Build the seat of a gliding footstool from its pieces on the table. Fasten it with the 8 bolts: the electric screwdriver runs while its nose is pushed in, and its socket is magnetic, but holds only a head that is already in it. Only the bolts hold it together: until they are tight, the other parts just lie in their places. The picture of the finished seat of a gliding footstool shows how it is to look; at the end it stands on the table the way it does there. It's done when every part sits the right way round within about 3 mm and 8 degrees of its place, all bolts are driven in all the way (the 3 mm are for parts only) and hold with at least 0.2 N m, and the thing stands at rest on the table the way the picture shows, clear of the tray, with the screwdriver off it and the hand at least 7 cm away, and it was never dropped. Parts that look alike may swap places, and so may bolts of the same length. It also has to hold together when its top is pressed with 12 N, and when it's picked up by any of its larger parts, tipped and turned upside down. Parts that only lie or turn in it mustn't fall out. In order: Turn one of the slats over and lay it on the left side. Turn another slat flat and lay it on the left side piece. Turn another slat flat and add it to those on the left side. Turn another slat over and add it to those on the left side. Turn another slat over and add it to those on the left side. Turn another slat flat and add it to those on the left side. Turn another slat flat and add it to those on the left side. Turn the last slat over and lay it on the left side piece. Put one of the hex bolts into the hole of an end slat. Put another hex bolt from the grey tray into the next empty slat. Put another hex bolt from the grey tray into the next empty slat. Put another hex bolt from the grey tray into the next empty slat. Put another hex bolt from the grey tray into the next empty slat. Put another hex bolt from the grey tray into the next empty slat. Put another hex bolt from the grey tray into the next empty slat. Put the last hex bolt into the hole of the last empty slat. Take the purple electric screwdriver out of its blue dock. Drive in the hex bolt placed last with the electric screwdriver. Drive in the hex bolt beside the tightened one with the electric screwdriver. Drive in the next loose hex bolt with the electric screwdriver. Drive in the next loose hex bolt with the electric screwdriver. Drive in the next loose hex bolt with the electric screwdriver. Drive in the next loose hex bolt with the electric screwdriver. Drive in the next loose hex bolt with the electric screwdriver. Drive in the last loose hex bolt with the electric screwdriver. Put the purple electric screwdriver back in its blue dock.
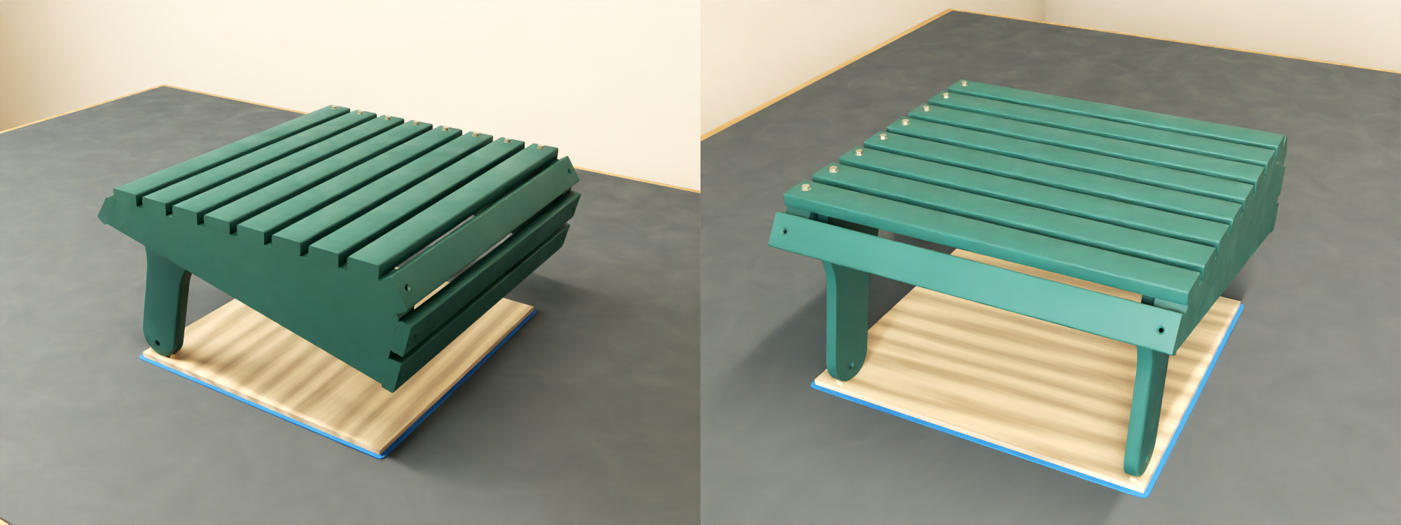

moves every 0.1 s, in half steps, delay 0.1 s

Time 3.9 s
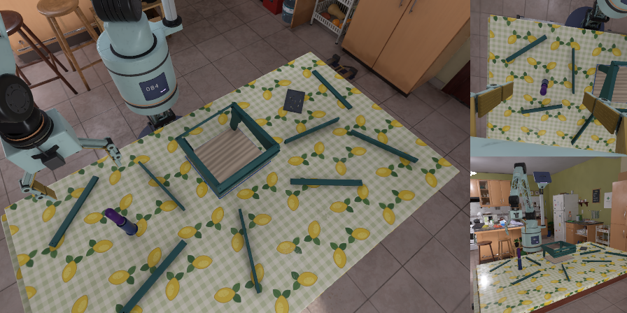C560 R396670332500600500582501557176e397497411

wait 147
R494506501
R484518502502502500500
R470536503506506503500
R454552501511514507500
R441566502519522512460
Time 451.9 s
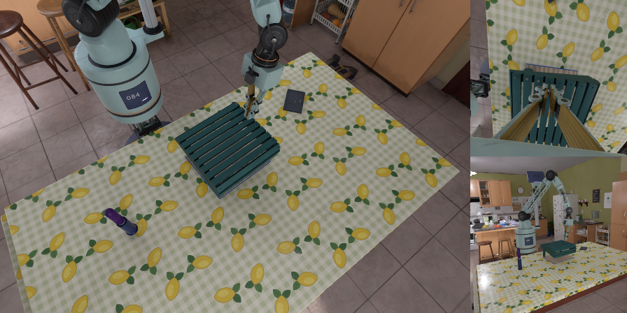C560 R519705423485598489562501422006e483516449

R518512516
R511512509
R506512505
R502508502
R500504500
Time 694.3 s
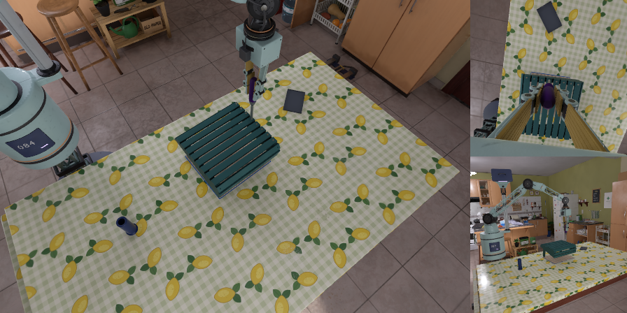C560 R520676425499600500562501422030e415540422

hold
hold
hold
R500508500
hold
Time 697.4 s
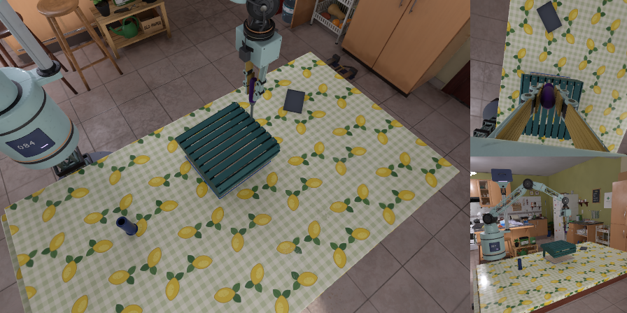C560 R520676425499600500562501422030e414540422

hold
hold
hold
hold
hold
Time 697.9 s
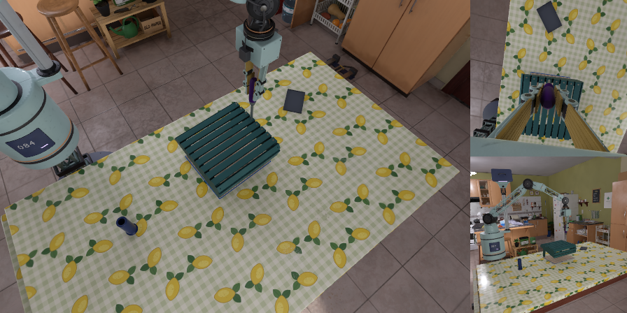C560 R520676425499600500562501422030e414540422

hold
hold
hold
hold
hold
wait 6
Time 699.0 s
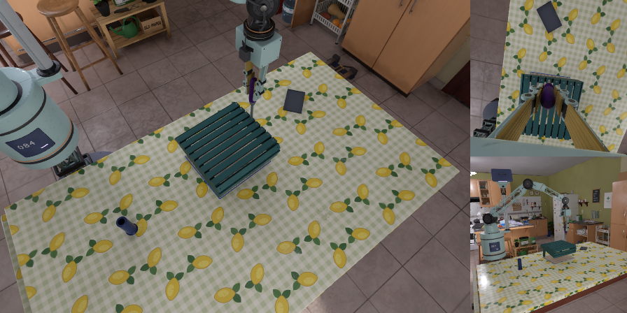C560 R520676425499600500562501422030e414539422

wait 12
R500498500
R500482500
R489476507
R472474517
R463482524
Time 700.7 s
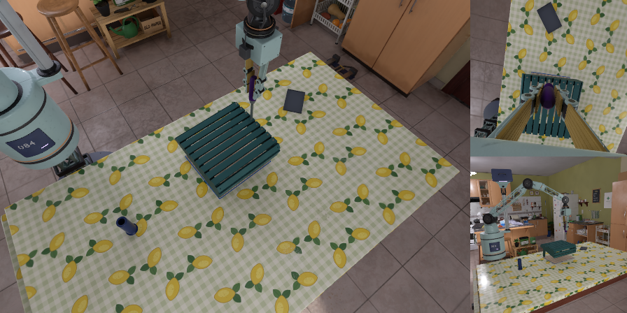C560 R518673425499600501562501422030e411536422

R467492523
R480500514
R491498505
hold
R500498500
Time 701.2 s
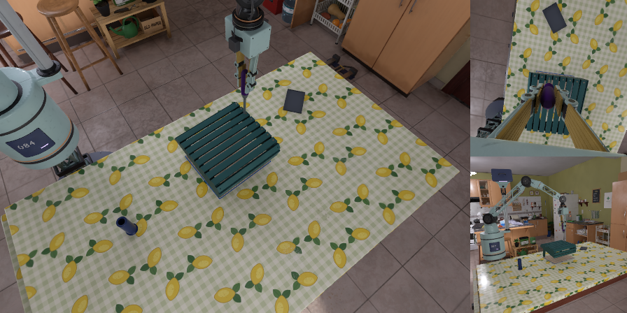C560 R512671429500600500562500422030e408531425

hold
hold
hold
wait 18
R504500502
R508500505
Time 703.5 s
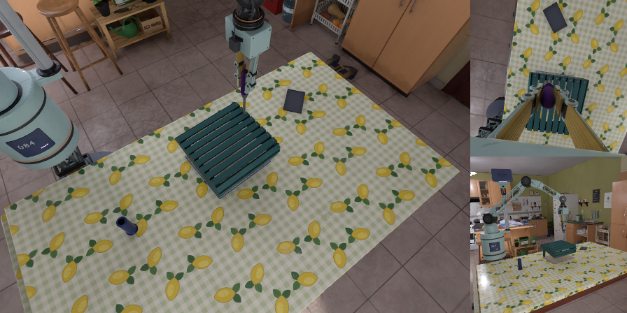C560 R512671430499600500562501422030e409532424

R510502505
R508502505
hold
R504502502
hold
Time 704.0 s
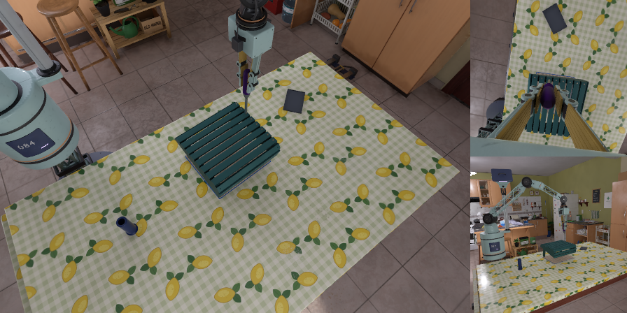C560 R514672431499600500562501422030e410534425

R500502500
hold
R500500500
R502502500
R500504500
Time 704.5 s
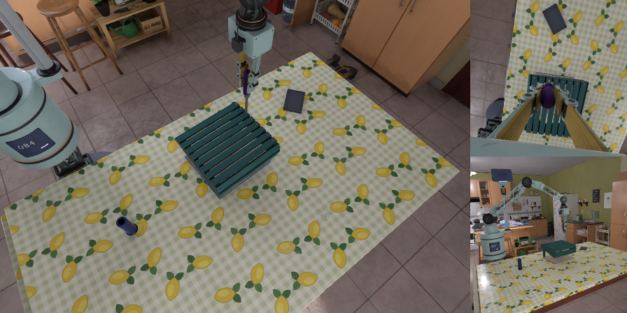C560 R514673431499600500562501422030e410534425

R500504500
R500504500
R500504500
hold
R500506500
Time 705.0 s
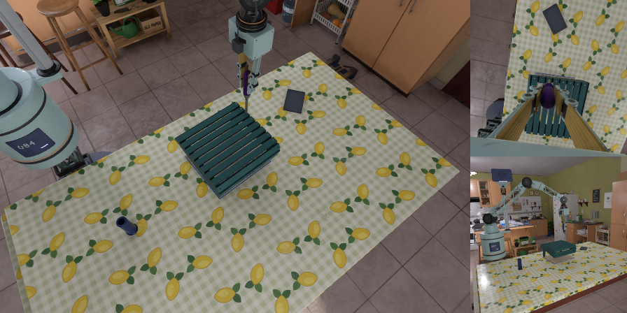C560 R514674431499600501562501422030e411534425

hold
R500506500
R500508498
hold
R498510500
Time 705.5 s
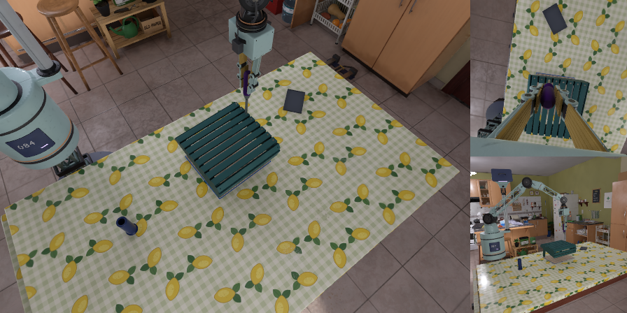C560 R514674431499600501562501422030e411535425

hold
hold
hold
hold
hold
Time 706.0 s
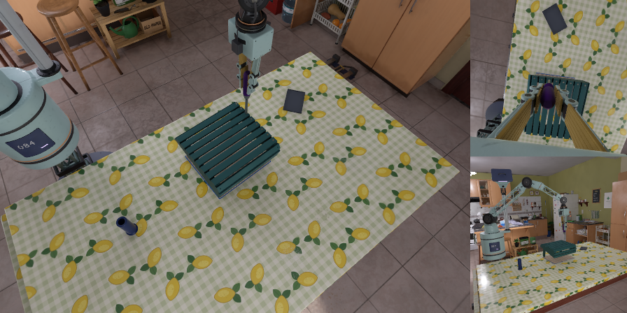C560 R514674431500600501562501422030e411534425

hold
hold
hold
hold
hold
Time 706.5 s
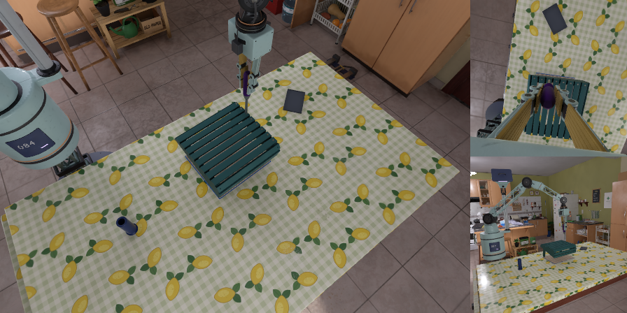C560 R514674431500600501562501422030e411535425

hold
hold
hold
hold
hold
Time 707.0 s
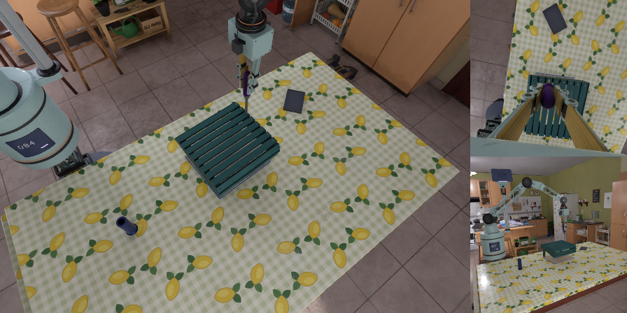C560 R514674431500600501562501422030e411535425

hold
hold
hold
hold
hold
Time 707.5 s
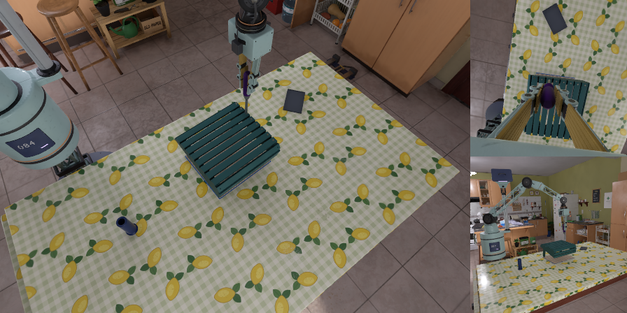C560 R514674431500600501562501422030e411535425

hold
hold
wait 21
R500508500
hold
R500508498
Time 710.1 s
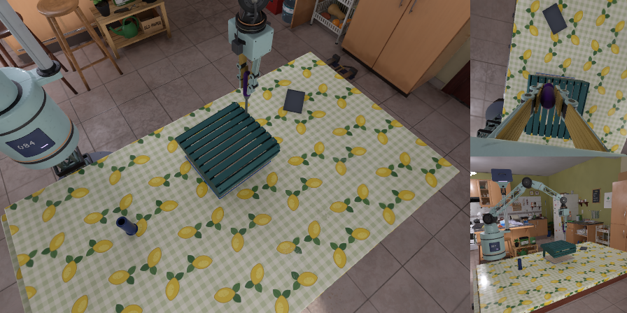C560 R514675431500600501562501422030e411535425

hold
hold
hold
R500508500
hold
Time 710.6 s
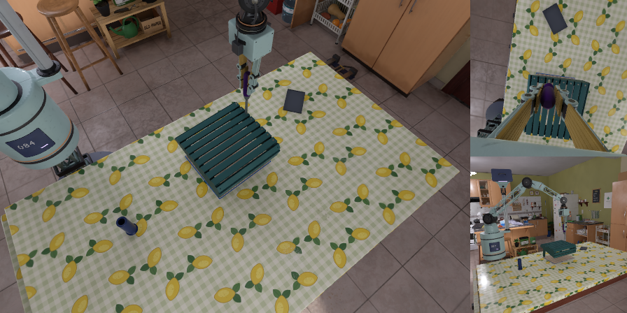C560 R514675431500600501562501422030e411535425

hold
hold
hold
hold
R500508500
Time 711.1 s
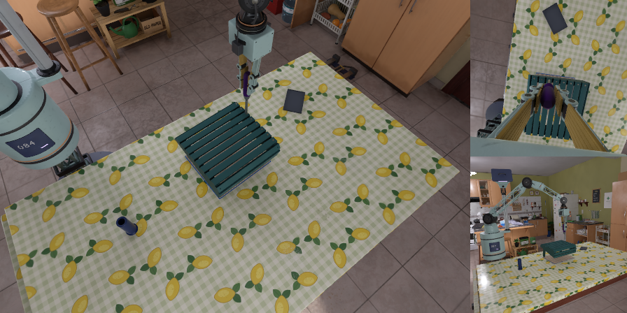C560 R514675431500600501562501422030e411535425

hold
R500508500
hold
R500508500
hold
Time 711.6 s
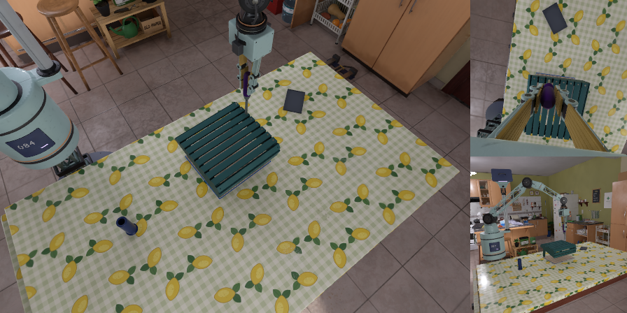C560 R514675431499600501562501422030e411535425

hold
R498508500
hold
R500508500
hold
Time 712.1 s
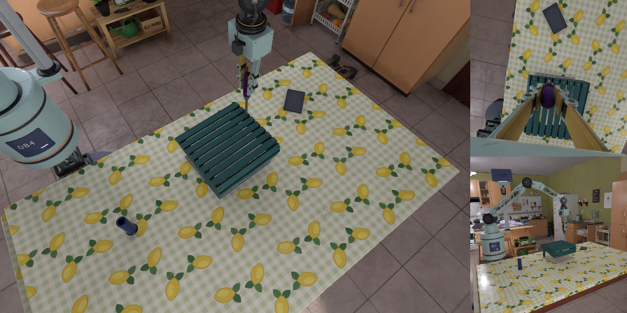C560 R514675431500600501562501422030e411535425

hold
R500508498
hold
R500508500
hold
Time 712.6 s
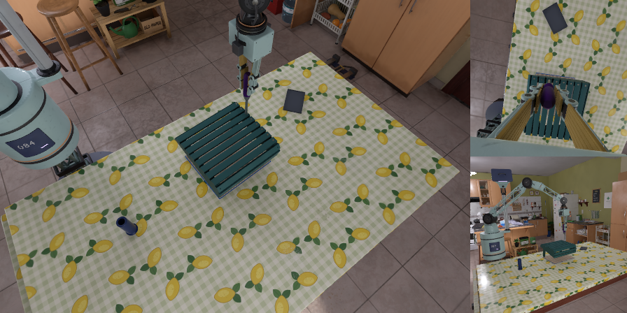C560 R515676431499600501562501422030e411535425

hold
R500508500
hold
R498508500
hold
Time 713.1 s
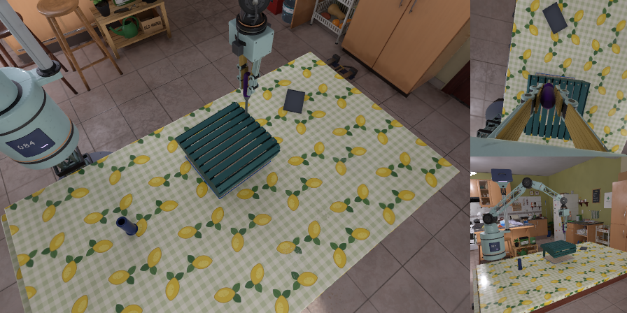C560 R514676431499600501562501422030e411535425

R498508498
R500508498
hold
hold
R500510500
